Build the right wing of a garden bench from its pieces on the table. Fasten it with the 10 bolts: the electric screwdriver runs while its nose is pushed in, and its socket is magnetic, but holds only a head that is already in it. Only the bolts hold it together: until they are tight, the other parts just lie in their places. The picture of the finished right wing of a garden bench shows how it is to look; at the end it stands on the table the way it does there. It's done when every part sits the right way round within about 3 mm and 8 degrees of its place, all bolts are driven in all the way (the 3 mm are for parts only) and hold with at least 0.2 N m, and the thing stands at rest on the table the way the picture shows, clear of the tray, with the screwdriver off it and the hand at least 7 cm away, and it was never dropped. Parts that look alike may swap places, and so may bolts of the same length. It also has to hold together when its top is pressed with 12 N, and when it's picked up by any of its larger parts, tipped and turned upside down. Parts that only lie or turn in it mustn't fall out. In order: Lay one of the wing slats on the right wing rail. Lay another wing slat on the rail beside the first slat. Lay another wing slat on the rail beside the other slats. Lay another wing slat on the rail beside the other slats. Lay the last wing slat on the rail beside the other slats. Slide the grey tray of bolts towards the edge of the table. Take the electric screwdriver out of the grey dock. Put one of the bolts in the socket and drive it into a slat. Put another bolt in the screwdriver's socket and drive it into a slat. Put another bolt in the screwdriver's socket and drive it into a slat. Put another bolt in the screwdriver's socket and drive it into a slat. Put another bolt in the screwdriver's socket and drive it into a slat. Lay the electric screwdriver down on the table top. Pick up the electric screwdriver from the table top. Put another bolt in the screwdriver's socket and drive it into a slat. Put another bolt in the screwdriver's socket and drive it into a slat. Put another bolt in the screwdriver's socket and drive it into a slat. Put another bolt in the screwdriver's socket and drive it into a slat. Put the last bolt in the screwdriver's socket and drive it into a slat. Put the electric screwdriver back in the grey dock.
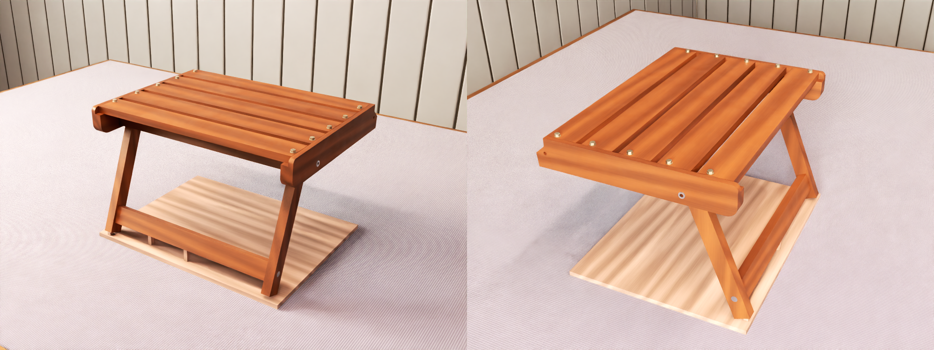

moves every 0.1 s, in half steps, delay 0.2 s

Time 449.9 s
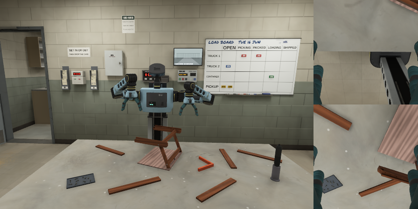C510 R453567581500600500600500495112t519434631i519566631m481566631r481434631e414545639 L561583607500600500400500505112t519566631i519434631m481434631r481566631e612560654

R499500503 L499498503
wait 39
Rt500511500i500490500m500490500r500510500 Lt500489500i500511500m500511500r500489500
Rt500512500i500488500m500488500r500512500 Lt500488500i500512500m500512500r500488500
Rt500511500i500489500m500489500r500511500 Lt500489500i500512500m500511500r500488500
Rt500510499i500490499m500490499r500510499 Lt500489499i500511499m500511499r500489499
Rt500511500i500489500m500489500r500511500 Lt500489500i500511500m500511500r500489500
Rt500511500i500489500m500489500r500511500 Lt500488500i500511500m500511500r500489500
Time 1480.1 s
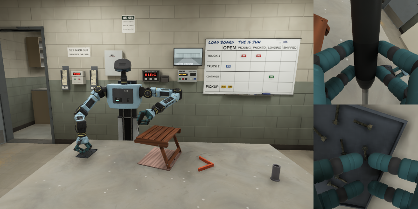C510 R359653579500600500401500490004t519490609i519510609m481510609r481490609e330593650 L470589578437530428428443539022t519519630i519481630m481481630r481519630e546550679

L538474512490498496500
L548470517485498495500
L556466520482498492500
L568458522479498491500
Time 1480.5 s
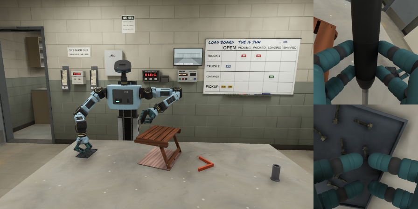C510 R359653579500600500401500489004t519490609i519510609m481510609r481490609e329594650 L476585579439528426426447541022t519519630i519481630m481481630r481519630e546550686

L579452523477496486500
L591444525474494485500e492524579
Re506494498 L598440528472494484500e487542579
Re506490498 L603442529470494484500e481560575
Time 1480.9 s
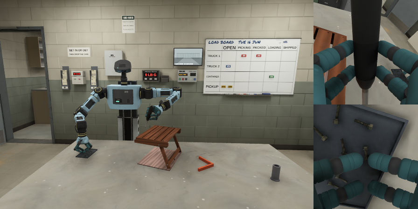C510 R360653579500600500401500489004t519490609i519510609m481510609r481490609e329594650 L489578582442523422422457545022t519519630i519481630m481481630r481519630e546551698

Re508482499 L605448528469494483500e479568563
L606458530471492482500e473580550
L607472529473492481500e469582539
L609486528475490482500
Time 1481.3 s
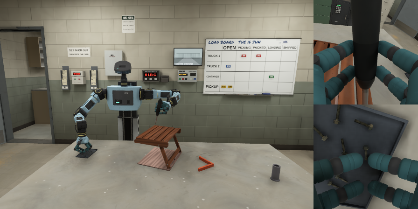C510 R359653579500600500401500490004t519490609i519510609m481510609r481490609e329594650 L507569587447514416417473548022t519519630i519481630m481481630r481519630e542562711

R499500503 L610494530475490482500
L606500530475490482500r500464479
L592508529479492485500
L572518522484494487500
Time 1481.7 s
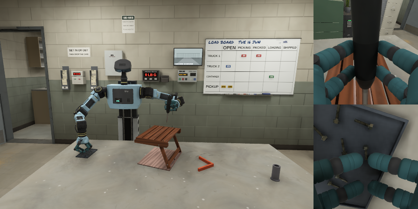C510 R360653579500600500401500490004t519490609i519510609m481510609r481490609e330593650 L526567592452506412412490547022t519519630i519481630m481481630r481519630e537573715

L548526517490496491500
L528526510493496494500
L511522506
L503514503
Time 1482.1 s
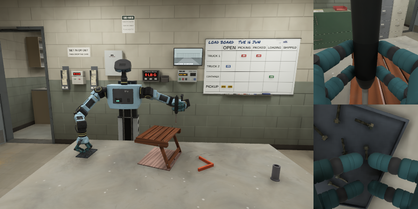C510 R360653579500600500401500489004t519490609i519510609m481510609r481490609e330593650 L538570595455501411411500545022t519519630i519481630m481481630r481519630e535579716

hold
hold
hold
hold
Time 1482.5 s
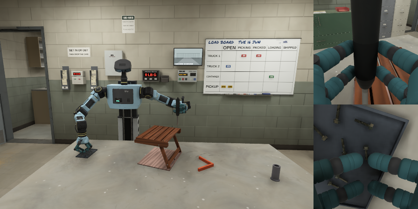C510 R360653579500600500401500490004t519490609i519510609m481510609r481490609e330593650 L539573595456501410410501544022t519519630i519481630m481481630r481519630e534580716

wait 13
Li500536478
hold
hold
hold
hold
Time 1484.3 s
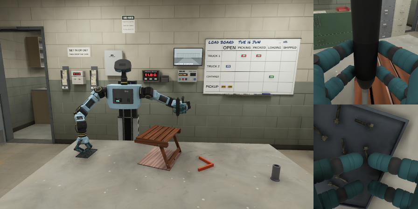C510 R360653579500600500401500490004t519490609i519510609m481510609r481490609e330593650 L539573595456501410410501544022t519519630i519481630m481481630r481519630e534580716

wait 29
L498498501
L499498498
L500500494
L502500488
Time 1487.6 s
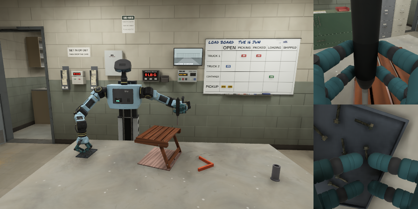C510 R360653579500600500401500490004t519490609i519510609m481510609r481490609e330593650 L539573595456501410410501544022t519519630i519481630m481481630r481519630e534580716

L503502486
L503504486
L502504488
L501502491
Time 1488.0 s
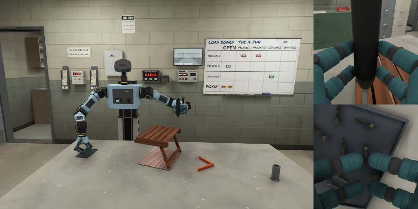C510 R360653579500600500401500490004t519490609i519510609m481510609r481490609e330593650 L540574593456501410410501544022t519519630i519481630m481481630r481519630e536580713

L498502496
L498504501
hold
L499502503
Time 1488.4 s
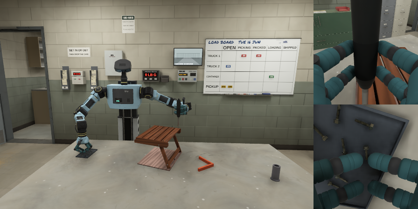C510 R360653579500600500401500489004t519490609i519510609m481510609r481490609e330593650 L540575591456501410410501544022t519519630i519481630m481481630r481519630e536580712

hold
hold
hold
hold
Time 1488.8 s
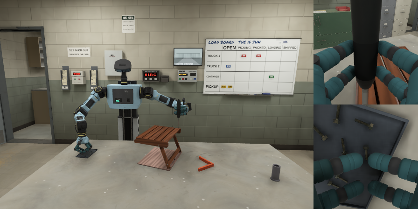C510 R360653579500600500401500490004t519490609i519510609m481510609r481490609e330593650 L540576591456501410410501544022t519519630i519481630m481481630r481519630e536580712

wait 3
L497498503
hold
L497500503
L499502503
L499504503
L499504503
L499504503
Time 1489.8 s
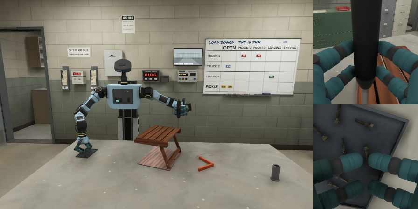C510 R360653579500600500401500490004t519490609i519510609m481510609r481490609e330593650 L540576591456501410410501544022t519519630i519481630m481481630r481519630e536580712

L499504503
L497504503
L496504502
hold
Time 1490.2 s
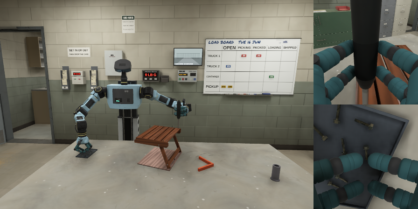C510 R360653579500600500401500490004t519490609i519510609m481510609r481490609e330593650 L540578591456501410410501544022t519519630i519481630m481481630r481519630e536581712

L498506501
hold
L499508503
L499508503
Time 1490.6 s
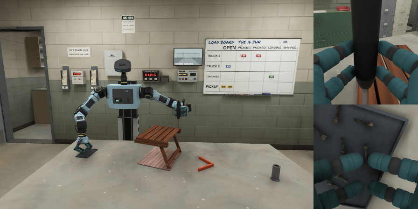C510 R360653579500600500401500490004t519490609i519510609m481510609r481490609e330593650 L540578591456501410410501544022t519519630i519481630m481481630r481519630e535581711

hold
hold
hold
hold
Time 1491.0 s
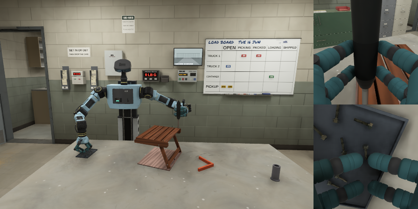C510 R359653579500600500401500490004t519490609i519510609m481510609r481490609e330593650 L540578591456500410410501544022t519519630i519481630m481481630r481519630e535581711

L499506503
hold
hold
hold
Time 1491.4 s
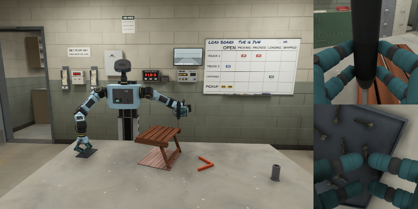C510 R359653579500600500401500490004t519490609i519510609m481510609r481490609e330593650 L540579591456500410410501544022t519519630i519481630m481481630r481519630e535581711

hold
hold
hold
L498506501
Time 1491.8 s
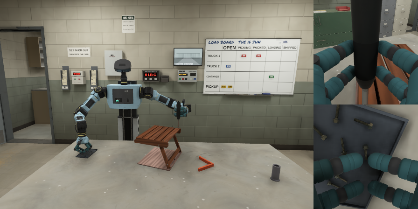C510 R359653579500600500401500490004t519490609i519510609m481510609r481490609e330593650 L540579591456500410410501544022t519519630i519481630m481481630r481519630e535582711

hold
hold
hold
L501506502
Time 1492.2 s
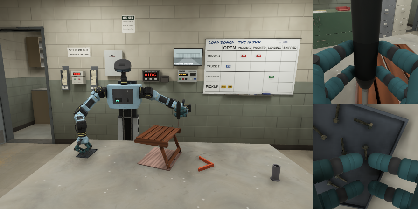C510 R359653579500600500401500490004t519490609i519510609m481510609r481490609e330593650 L540579591456500410410501544022t519519630i519481630m481481630r481519630e535582711

hold
hold
hold
hold
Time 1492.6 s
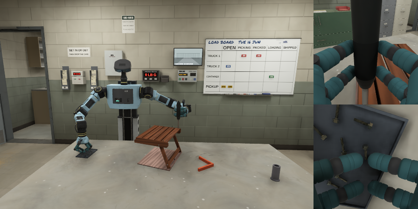C510 R359653579500600500401500490004t519490609i519510609m481510609r481490609e330593650 L540579591456500410410501544022t519519630i519481630m481481630r481519630e535582711

hold
L498506501
hold
hold
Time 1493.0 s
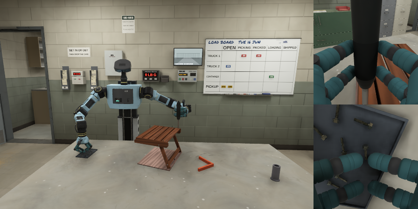C510 R359653579500600500401500490004t519490609i519510609m481510609r481490609e330593650 L540579591456500410410501544022t519519630i519481630m481481630r481519630e535582711

hold
hold
hold
hold
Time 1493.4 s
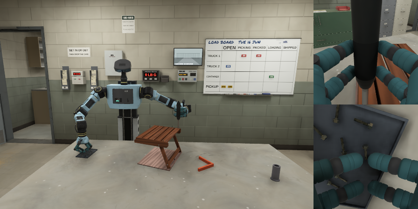C510 R359653579500600500401500490004t519490609i519510609m481510609r481490609e330593650 L540579591456500410410501544022t519519630i519481630m481481630r481519630e535582711

L499506503
hold
hold
hold
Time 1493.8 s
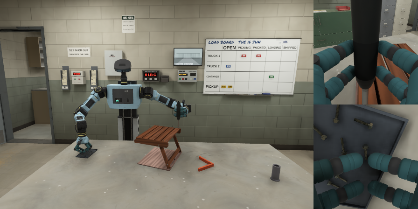C510 R359653579500600500401500490004t519490609i519510609m481510609r481490609e330593650 L540579591456500410410501544022t519519630i519481630m481481630r481519630e535582711

hold
L500506500
hold
hold
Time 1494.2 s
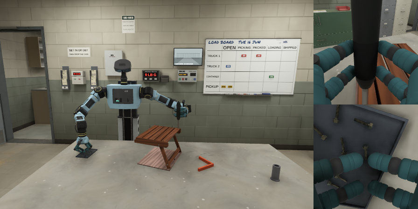C510 R359653579500600500401500490004t519490609i519510609m481510609r481490609e330593650 L540579591456500410410501544022t519519630i519481630m481481630r481519630e535582711

hold
L499506503
hold
hold
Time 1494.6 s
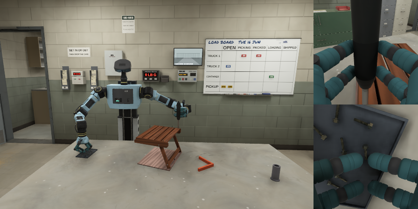C510 R359653579500600500401500490004t519490609i519510609m481510609r481490609e330593650 L540580591456501410410501544022t519519630i519481630m481481630r481519630e535582711

hold
hold
hold
hold
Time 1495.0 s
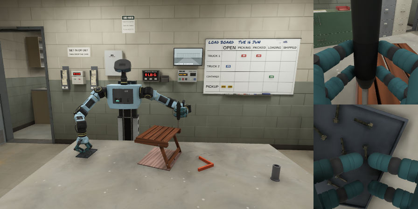C510 R359653579500600500401500490004t519490609i519510609m481510609r481490609e330593650 L540580591456500410410501544022t519519630i519481630m481481630r481519630e535582711

L500506500
hold
L499506503
L499506503
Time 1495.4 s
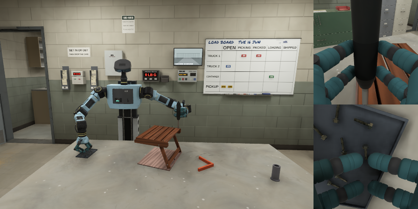C510 R359653579500600500401500490004t519490609i519510609m481510609r481490609e330593650 L540580591456500410410501544022t519519630i519481630m481481630r481519630e535582711

hold
hold
hold
hold
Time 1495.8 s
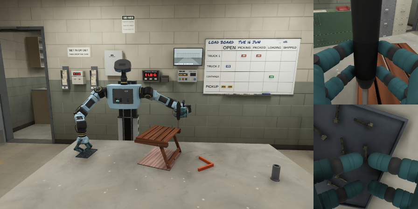C510 R359653579500600500401500490004t519490609i519510609m481510609r481490609e330593650 L540580591456500410410501544022t519519630i519481630m481481630r481519630e535582711

L499506503
hold
hold
hold
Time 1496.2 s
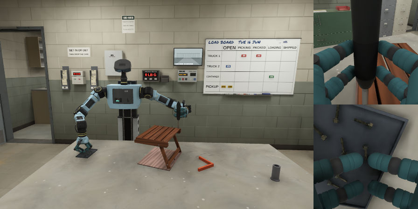C510 R359653579500600500401500490004t519490609i519510609m481510609r481490609e330593650 L540580591456500410410501544022t519519630i519482630m481481630r481519630e535582711

Li500534480m500534481r500462478
hold
hold
Lm500535480r500463478
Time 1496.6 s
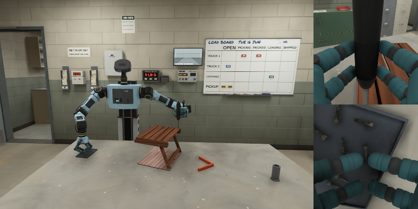C510 R359653579500600500401500490004t519490609i519510609m481510609r481490609e330593650 L540580591456500410410501544022t519520630i519482629m481482630r481520631e535582711

hold
L498502501
L499466503
L499422503
L497416503
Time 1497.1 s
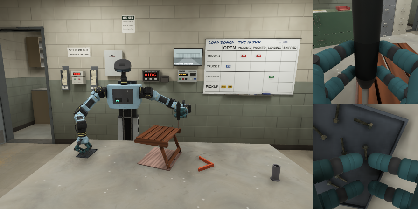C510 R359653579500600500401500490004t519490609i519510609m481510609r481490609e330593650 L540580591456501410410501544022t519520630i519482630m481482630r481520630e535582711

L495440504
hold
hold
hold
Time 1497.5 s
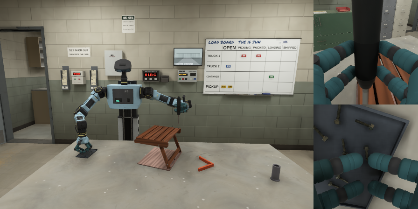C510 R360653579500600500401500490004t519490609i519510609m481510609r481490609e330593650 L540569591456501410410501544022t519520630i519482630m481482630r481520630e537577712

hold
hold
hold
hold
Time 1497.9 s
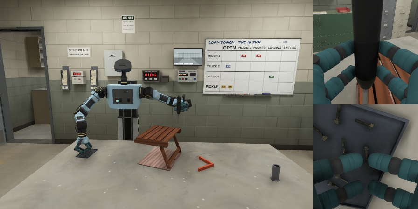C510 R360653579500600500401500490004t519490609i519510609m481510609r481490609e330593650 L540569591456501410410501544022t519520630i519482630m481482630r481520630e537577712

hold
hold
Lr500463477
hold
Li500534480
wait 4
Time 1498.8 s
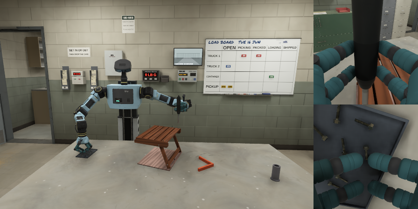C510 R360653579500600500401500490004t519490609i519510609m481510609r481490609e330593650 L540569591456501410410501544022t518520630i519482630m481482630r481520630e537577712

hold
hold
hold
hold
hold
hold
hold
hold
hold
hold
hold
hold
hold
Lt500476489
hold
hold
Lm500535480
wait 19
Li500534480
hold
hold
hold
hold
hold
hold
Lr500463477
hold
hold
hold
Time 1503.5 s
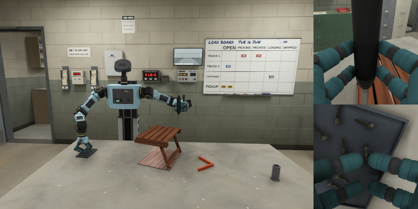C510 R360653579500600500401500490004t519490609i519510609m481510609r481490609e330593650 L540569591456501410410501544022t518520630i519482630m481481630r481519630e537577712

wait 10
Li500534481
hold
hold
Li500535480
R497502503
R497506503502498499500
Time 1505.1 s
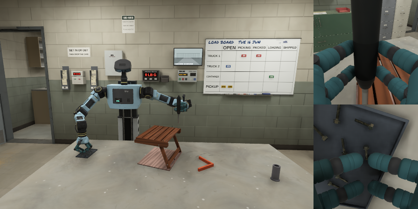C510 R360653579500600500401500490004t519490609i519510609m481510609r481490609e330593650 L540569591456501410410501544022t518519630i519481630m481481630r481519630e537577712

R497510503
R499514503
R499514503500498500500
R499512503
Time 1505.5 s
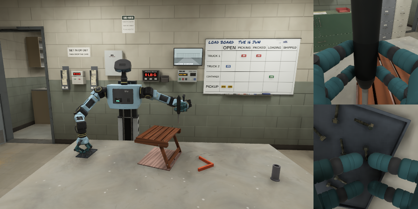C510 R360655579500600501401500489004t519490609i519510609m481510609r481490609e330593650 L540569591456501410410501544022t518519630i519481630m481481630r481519630e537577712

R499508503
R497506503
R497506503
hold
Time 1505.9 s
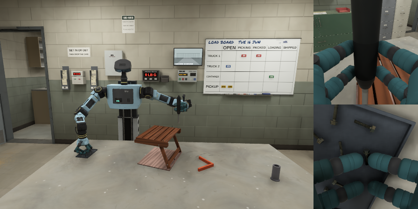C510 R360656579500600501401500488004t519490609i519510609m481510609r481490609e331593650 L540569591456501410410501544022t518519630i519481630m481481630r481519630e537577712

R497506503t500502500i500498500m500498500r500502500
Rt500505500i500495500m500495500r500505500 Lt500477490
hold
Rt500504501i500496501m500496501r500504501
Rt500501499i500497498m500497498r500503498
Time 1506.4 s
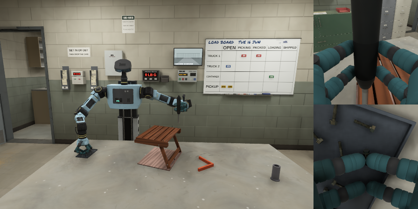C510 R360657579500600501401500488000t519494608i519507608m481506608r481493608e331594650 L540569591456501410410501544022t518519630i519481630m481481630r481519630e537577712

hold
Rt500502498i500496497m500495497r500505497
Ri500497499
R499504503m500496498r500504498
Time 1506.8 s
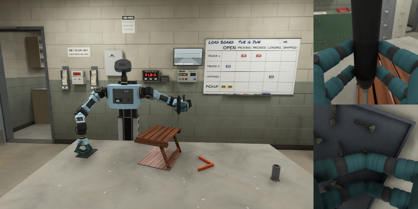C510 R360657579500600501401500488000t519494608i519505607m481506608r481494608e331594650 L540569591456501410410501544022t518519630i519481630m481481630r481519630e537577712

Rt500502500
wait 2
R499504503
R499502503
R499498503
R499496503
R499492503
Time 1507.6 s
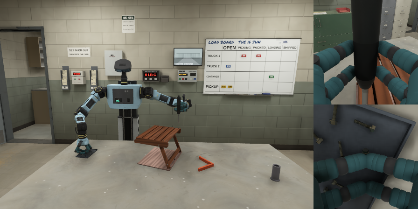C510 R360657579500600500401500488000t519495608i519505608m481506609r481494609e331594650 L540569591456501410410501544022t518519630i519481630m481481630r481519630e537577712

R497488503i500496497m500495497r500505497
R497488503t500502498i500496497
R496490502t500503498i500495497m500494496r500506496
R498494501i500495496
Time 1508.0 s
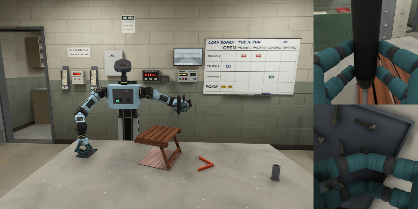C510 R360655580500600501401500488000t519495608i519505608m481506609r481494609e330593650 L540569591456501410410501544022t518519630i519481630m481481630r481519630e537577712

Ri500494495m500493495r500507495
Rt500504497
hold
hold
